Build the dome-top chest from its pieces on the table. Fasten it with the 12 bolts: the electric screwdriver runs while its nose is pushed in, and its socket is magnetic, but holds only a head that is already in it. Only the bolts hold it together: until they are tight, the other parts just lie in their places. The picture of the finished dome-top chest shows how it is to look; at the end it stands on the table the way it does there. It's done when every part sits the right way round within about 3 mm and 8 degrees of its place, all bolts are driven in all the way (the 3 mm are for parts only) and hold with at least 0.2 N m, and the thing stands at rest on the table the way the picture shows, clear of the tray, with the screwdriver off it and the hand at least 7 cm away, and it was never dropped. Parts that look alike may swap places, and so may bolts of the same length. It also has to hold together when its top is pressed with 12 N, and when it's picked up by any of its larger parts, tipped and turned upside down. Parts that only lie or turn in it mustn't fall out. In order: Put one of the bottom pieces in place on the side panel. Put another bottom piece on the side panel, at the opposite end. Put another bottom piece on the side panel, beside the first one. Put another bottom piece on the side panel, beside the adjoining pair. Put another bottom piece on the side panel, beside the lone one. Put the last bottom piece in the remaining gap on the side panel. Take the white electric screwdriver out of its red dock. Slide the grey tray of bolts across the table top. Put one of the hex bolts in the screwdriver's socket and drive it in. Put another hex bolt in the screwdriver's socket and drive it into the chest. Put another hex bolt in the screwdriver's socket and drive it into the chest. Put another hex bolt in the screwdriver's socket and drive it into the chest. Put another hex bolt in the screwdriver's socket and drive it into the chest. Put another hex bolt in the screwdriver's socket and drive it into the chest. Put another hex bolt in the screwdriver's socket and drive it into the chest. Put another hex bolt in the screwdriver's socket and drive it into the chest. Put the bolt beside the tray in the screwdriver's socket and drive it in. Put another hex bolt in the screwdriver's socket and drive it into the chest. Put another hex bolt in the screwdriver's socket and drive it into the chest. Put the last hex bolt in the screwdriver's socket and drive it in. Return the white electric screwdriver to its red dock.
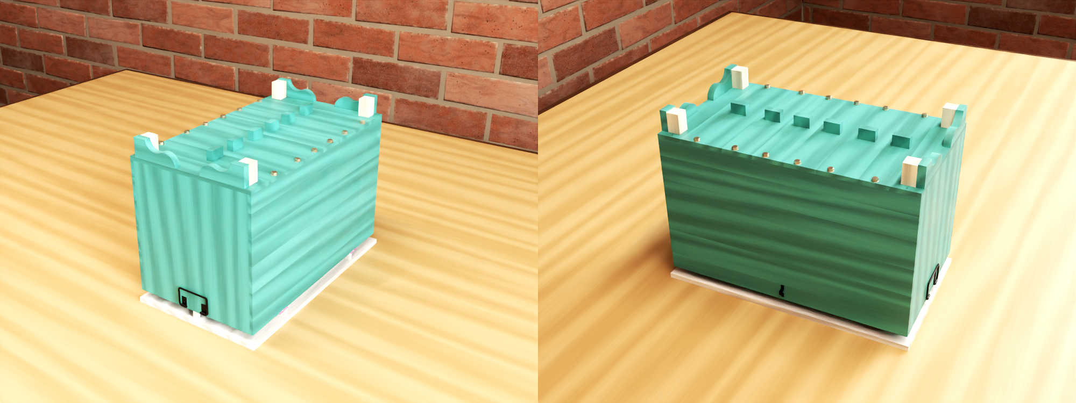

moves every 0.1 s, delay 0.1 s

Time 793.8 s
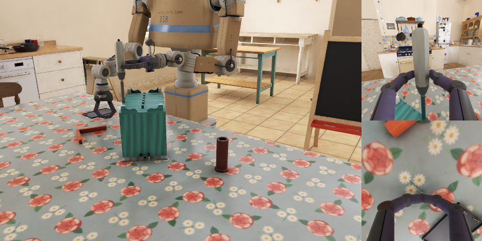C519 R403619602499600499402499519000t500494629i500506630e433544660 L445543522422501438438500578023t500520645i500481646e547554594

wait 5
Lt500473487
hold
hold
hold
Li500538480
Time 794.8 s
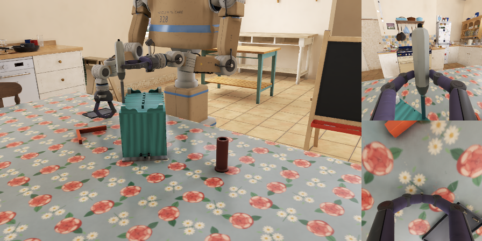C519 R403619602499600499402499519000t500494629i500506630e433544660 L445543522422501438438500578023t500520645i500481646e547554594

hold
hold
hold
hold
hold
Ri500496498
hold
hold
Rt500502499
hold
hold
hold
hold
Li500538479
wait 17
R501497501 L501504501501499499500
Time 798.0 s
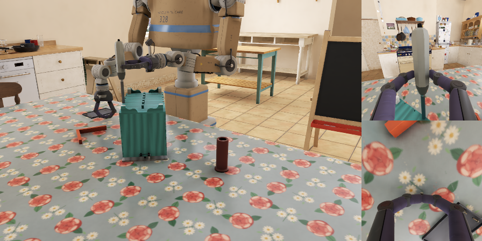C519 R403619602499600499402499519000t500494629i500506630e433544660 L445543522422501438438500578023t500520645i500480646e547554594

R500489501 L500496502500494499500
R500479501499500500500 L500488504500490499500
R500467502498499500500 L500481504501492499500
R501458502497498501500 L500473503500497501500
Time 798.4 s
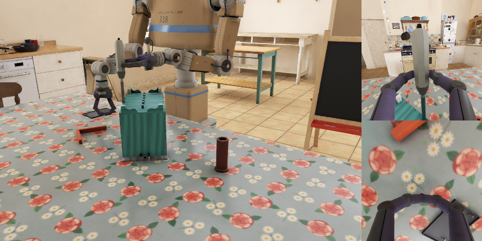C519 R403614601499600498402499519000t500494629i500506630e433545661 L445541522428502431431500573023t500520645i500480646e544554598

R502453501496497502500 L500472503502503507500
R504450500495497502500 L500473504503507513500
R504450500494497502500t500503499i500495498 L499479507505510517500
R505449500492496502500t500503498i500495497 L497483511507512518500
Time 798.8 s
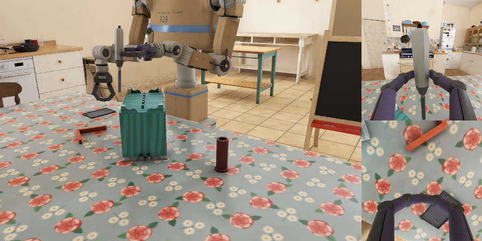C519 R404592601496599490401497514000t500494629i500506630e432548667 L444529524423494436438486577023t500520645i500480646e543554597

R507450499489494503500t500504498i500494496 L495487515509513518500
R510451496487493505500t500505497i500493495 L494489517511513516500
R514455492483491507500i500493496 L493491518513512513500
R518459486479489509500 L493492519516511510500
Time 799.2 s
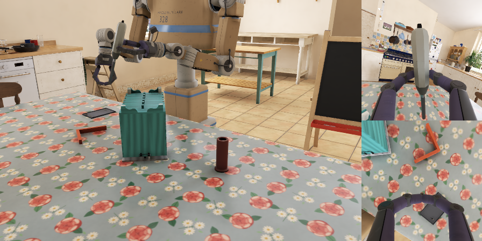C519 R407573599491595470400492505000t500494629i500506630e433550671 L441525531416484449458462582023t500520645i500480646e546554596

R521468479476488511500 L492494521517509506500e497500499
R522476474476488513500 L492497521518509503500
R521480468478489513500 L491499522519508501500
R518482468483492511500t500504498 L493501520519507499500
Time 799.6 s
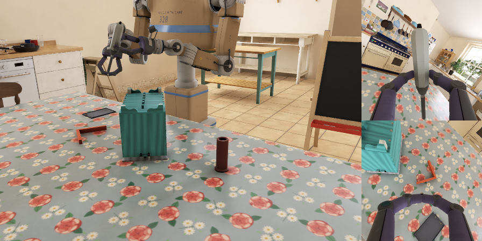C519 R416562588484579441403476494000t500494630i500506630e439553677 L437524539410491456470439574023t500520645i500480646e544554597

R514484473488495507500t500505497 L492504522520506497500
R509487482492497504500 L493506521518505496500
R505492491i500492495 L494507519513503497500
L496507515506502498500
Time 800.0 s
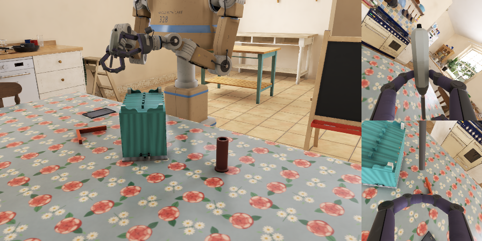C519 R419557579482570431405469492000t500495630i500506630e438552675 L434528547408504462472424559023t500520645i500480646e542554599

L498505509
R501498501
hold
hold
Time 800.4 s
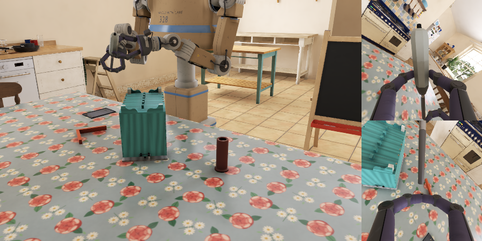C519 R420557579483570430405469492000t500495630i500506630e438552675 L433529549407506463472423558023t500520645i500480646e542554600

hold
R501499501
hold
hold
hold
Lt500474488
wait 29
L500499503500500501500
L498501505500501502500
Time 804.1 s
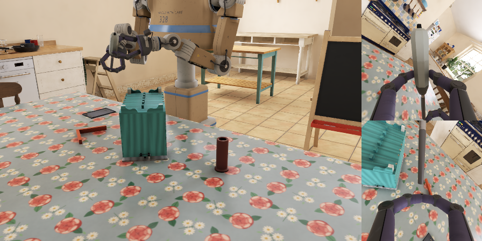C519 R420557579483570431405469492000t500495630i500506630e438552675 L433529549407506463472423558023t500520645i500480646e542554601

L497503506499502503500
L497503506499503503500
L498503506499502502500
R501498501 L499501504
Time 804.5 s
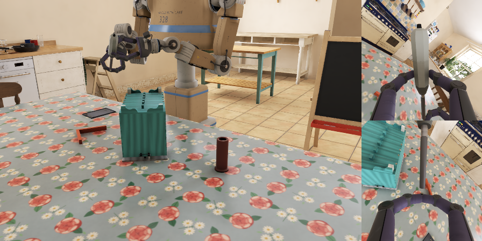C519 R420557579483570431405469492000t500495630i500506630e438552675 L432531551406502466477423559023t500520645i500480646e542554601

L499499503
hold
hold
hold
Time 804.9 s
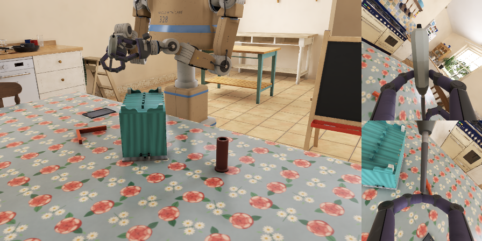C519 R420557579483570431405469492000t500495630i500506630e438552675 L431532552406502466477423559023t500520645i500480646e542554602

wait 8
Li500539478
hold
L501499501
L502500502
L502500503
L501500504
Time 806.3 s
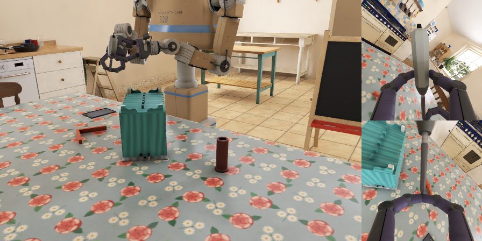C519 R420557579483570431405469492000t500495630i500506630e438552675 L431532552406502466477423559023t500520645i500480646e542554602

L500500504
L499500504
L500500503
Rt500503498i500495497 L500500503t500475488
